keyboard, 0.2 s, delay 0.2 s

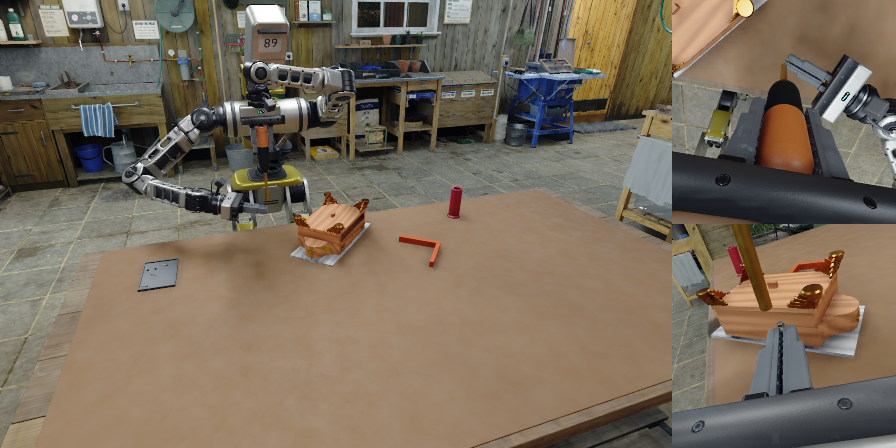R -229 525 1188, 99 15 3, 3 0 -100, 2. L -216 329 1195, 0 100 -1, -96 0 -28, 33. Base. Camera 1407, 0 44 90, 100 0 0

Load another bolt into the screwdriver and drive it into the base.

R> x2 L> f1 s1 x33
